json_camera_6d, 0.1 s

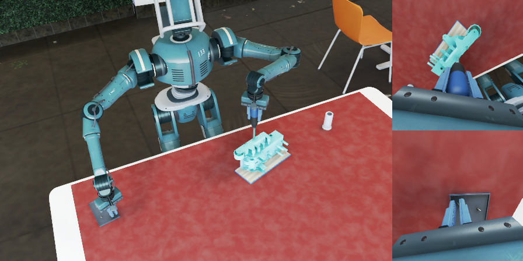R -367 366 1761, 7 73 68, -74 49 -45, 10. L 262 -60 1781, 8 73 68, -91 -22 34, 35. Base. Camera 1454, -7 -74 -67
{"right": {"position": [-0.367, 0.366, 1.761], "rotation": [0.664, 0.471, -0.581, -0.745, 0.491, -0.452], "gripper": 0.010}, "left": {"position": [0.262, -0.060, 1.781], "rotation": [-0.396, 0.650, -0.649, -0.915, -0.220, 0.338], "gripper": 0.035}, "base": [0.000, 0.000, 0.000]}

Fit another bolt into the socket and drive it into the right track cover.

{"right": {"position": [-0.367, 0.365, 1.761], "rotation": [0.664, 0.471, -0.581, -0.745, 0.491, -0.452], "gripper": 0.010}, "left": {"position": [0.262, -0.056, 1.785], "rotation": [-0.396, 0.649, -0.649, -0.915, -0.221, 0.338], "gripper": 0.025}, "base": [0.000, 0.000, 0.000]}
